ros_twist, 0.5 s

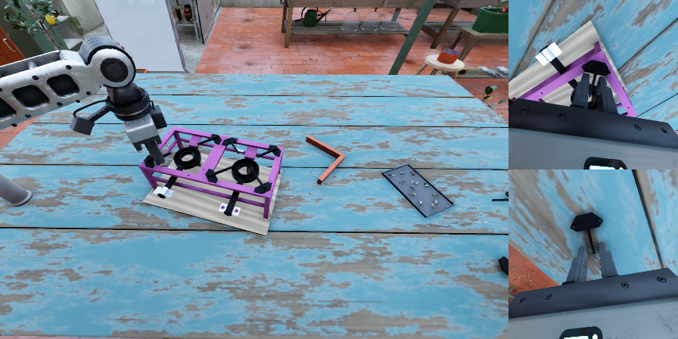R 220 -559 12, -1 0 -100, 94 -33 0, 20. L 450 225 112, 0 -1 -100, 87 49 0, 14. Base. Head 0 50. Camera 117 0 458, 64 0 -76, 0 -100 0

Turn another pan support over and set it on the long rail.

right_twist: {linear: {x: -0.002, y: -0.001, z: -0.001}, angular: {x: 0.00, y: 0.00, z: 0.00}}
right_gripper: {position: 0.000}
left_twist: {linear: {x: 0.000, y: 0.000, z: 0.000}, angular: {x: 0.00, y: 0.00, z: 0.00}}
left_gripper: {position: 0.014}
cmd_vel: {linear: {x: 0.000, y: 0.000}, angular: {z: 0.000}}
head: {pan: 0.00, tilt: 0.00}
